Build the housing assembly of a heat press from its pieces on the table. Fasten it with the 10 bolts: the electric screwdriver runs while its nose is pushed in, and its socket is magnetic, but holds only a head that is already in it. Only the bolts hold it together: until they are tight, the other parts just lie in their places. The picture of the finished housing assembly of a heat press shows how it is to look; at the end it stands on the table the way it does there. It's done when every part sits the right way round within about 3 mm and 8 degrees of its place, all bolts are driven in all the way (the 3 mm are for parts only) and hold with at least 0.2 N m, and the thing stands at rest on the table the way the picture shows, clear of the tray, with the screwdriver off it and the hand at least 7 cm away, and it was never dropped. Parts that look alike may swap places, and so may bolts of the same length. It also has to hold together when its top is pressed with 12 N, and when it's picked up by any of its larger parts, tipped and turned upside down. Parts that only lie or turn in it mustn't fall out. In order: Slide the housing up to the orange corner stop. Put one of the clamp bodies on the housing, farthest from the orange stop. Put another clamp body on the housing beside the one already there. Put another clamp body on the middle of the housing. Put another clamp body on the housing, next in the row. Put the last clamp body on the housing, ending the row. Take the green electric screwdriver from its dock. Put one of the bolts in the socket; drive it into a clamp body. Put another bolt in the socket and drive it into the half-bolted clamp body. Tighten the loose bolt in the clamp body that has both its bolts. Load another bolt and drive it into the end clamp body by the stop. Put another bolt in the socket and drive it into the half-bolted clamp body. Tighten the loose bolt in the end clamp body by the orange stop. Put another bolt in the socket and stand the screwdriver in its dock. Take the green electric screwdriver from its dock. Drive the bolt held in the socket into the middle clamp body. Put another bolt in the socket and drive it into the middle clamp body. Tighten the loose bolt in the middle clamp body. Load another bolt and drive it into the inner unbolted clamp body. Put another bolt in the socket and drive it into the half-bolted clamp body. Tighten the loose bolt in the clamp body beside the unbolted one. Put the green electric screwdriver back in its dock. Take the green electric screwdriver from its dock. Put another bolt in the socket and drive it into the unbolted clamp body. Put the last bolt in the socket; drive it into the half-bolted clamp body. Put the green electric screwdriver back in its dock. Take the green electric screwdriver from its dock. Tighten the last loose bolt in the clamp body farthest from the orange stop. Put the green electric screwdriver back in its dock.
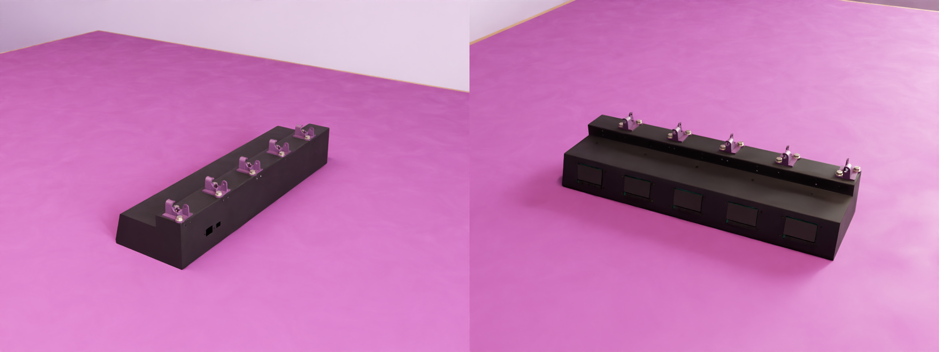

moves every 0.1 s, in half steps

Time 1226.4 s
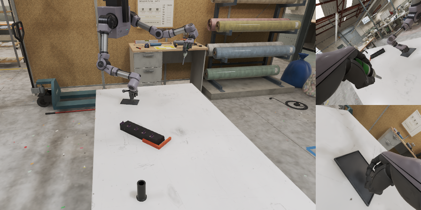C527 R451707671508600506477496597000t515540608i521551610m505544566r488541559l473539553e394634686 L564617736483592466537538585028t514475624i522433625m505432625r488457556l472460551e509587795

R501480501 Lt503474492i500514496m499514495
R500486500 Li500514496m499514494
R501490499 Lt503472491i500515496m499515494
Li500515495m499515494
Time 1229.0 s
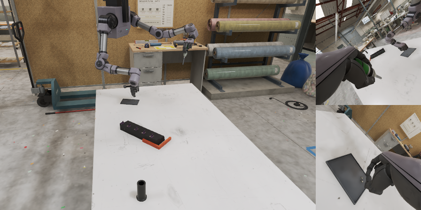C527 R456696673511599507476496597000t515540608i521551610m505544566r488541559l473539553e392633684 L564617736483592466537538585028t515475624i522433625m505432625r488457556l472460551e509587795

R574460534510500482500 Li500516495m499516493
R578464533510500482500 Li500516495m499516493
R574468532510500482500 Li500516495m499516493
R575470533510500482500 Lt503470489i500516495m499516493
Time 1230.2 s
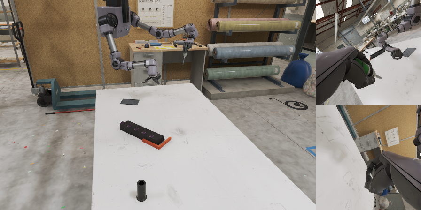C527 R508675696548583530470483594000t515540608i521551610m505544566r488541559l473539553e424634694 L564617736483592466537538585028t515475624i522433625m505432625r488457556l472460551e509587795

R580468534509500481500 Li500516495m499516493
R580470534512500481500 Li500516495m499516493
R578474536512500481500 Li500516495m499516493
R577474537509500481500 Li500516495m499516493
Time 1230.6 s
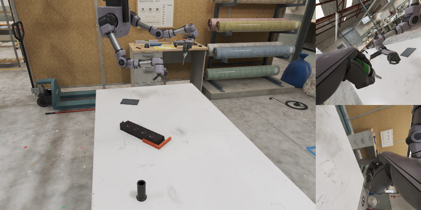C527 R525668704558573536467480592000t515540608i521551610m505544566r488541559l473539553e436630698 L564617736483592466537538585028t515475624i522433625m505432625r488457556l472460551e509587795

R578470538509500481500t501504498 Li500516495m499516493
R581468541510500482500 Li500516495m499516493
R583468537510500482500 Li500516495m499516493
R582470534509500481500 Li500516495m499516493
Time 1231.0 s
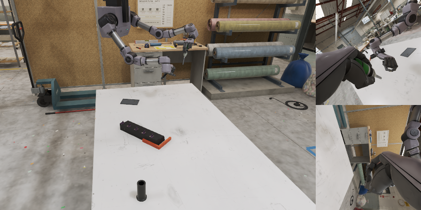C527 R543661713567561542464478591000t515540608i521551610m505544566r488541559l473539553e449622701 L564617736483593466537538585028t515475624i522433625m505432625r488457556l472460551e509587795

R575468533508500483500 Li500516495m499516493
R561466531506500487500 Li500516495m499516493
R545464527507500490500 Li500516495m499516493
R528464523 Li500516495m499516493
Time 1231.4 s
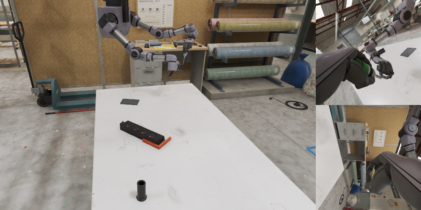C527 R557653720573551545461476589000t515540608i521551610m505544566r488541559l473539553e461612702 L564617736483593466537538585028t515475624i522433625m505432625r488457556l472460551e509587795

R514468518 Li500516495m499516493
R508476512 Li500516495m499516493
R503486506 Li500516495m499516493
R501492501501500499500 Li500516495m499516493
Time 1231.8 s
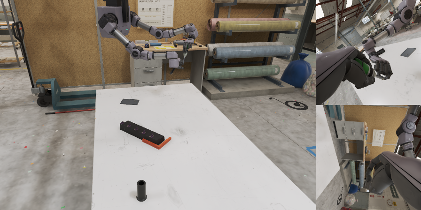C527 R559648723573551545461476589000t515540608i521551610m505544566r488541559l473539553e461612704 L564617736483592466537538585028t515475624i522433625m505432625r488457556l472460551e509587795

Li500516495m499516493
Li500516495m499516493
Li500516495m499516493
Li500516495m499516493
Li500516495m499516493
Li500516495m499516493
Li500516495m499516493
Ri500496497 Li500516495m499516493
R501500501 Li500516495m499516493
Li500516495m499516493
Li500516495m499516493
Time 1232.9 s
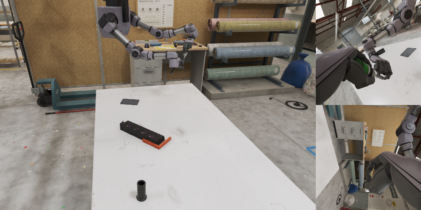C527 R559648723573550545461476589000t515540608i521551610m505544566r488541559l473539553e461612704 L564617736483592466537538585028t515475624i522433625m505432625r488457556l472460551e509587795

Li500516495m499516493
Li500516495m499516493
Li500516495m499516493
Li500516495m499516493
Li500516495m499516493
Li500516495m499516493
Li500516495m499516493
Li500516495m499516493
Li500516495m499516493
Li500516495m499516493
Li500516495m499516493
Li500516495m499516493
Li500516495m499516493
Li500516495m499516493
Li500516495m499516493
Li500516495m499516493
Li500516495m499516493
Li500516495m499516493
Li500516495m499516493
Li500516495m499516493
Li500516495m499516493
Li500516495m499516493
Li500516495m499516493
Li500516495m499516493
Rt502504498 Li500516495m499516493
Li500516495m499516493
Li500516495m499516493
Li500516495m499516493
Li500516495m499516493
Li500516495m499516493
Li500516495m499516493
Li500516495m499516493
Li500516495m499516493
Li500516495m499516493
Li500516495m499516493
Li500516495m499516493
Li500516495m499516493
R501494499 Li500516495m499516493
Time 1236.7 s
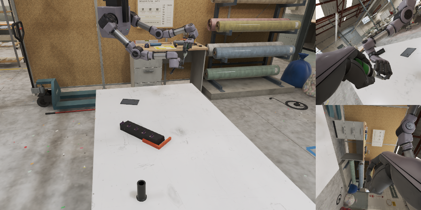C527 R559648723573550545461476589000t515540608i521551610m505544566r488541559l473539553e461612704 L564617736483592466537538585028t515475624i522433625m505432625r488457556l472460551e509587795

R503490500 Li500516495m499516493
R504488498 Li500516495m499516493
R504488501 Li500516495m499516493
R506488500 Li500516495m499516493
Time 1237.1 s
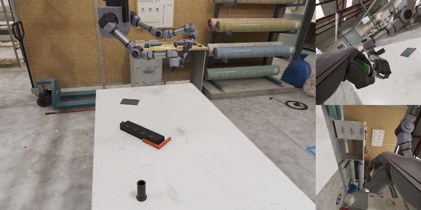C527 R560646723574550545461476589000t515540608i521551610m505544566r488541559l473539553e461612704 L564617736483592466537538585028t515475624i522433625m505432625r488457556l472460551e509587795

R504490501 Li500516495m499516493
R501492501 Li500516495m499516493
R500496503 Li500516495m499516493
R502496504 Li500516495m499516493
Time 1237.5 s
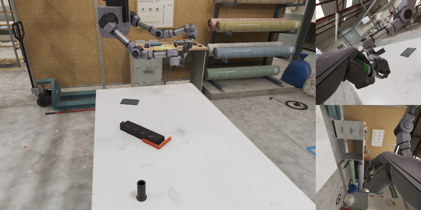C527 R560644723573550545461476589000t515540608i521551610m505544566r488541559l473539553e462612704 L564617736483592466537538585028t515475624i522433625m505432625r488457556l472460551e509587795

Li500516495m499516493
R501496501 Li500516495m499516493
Lt502470489i500516495m499516493
Li500516495m499516493
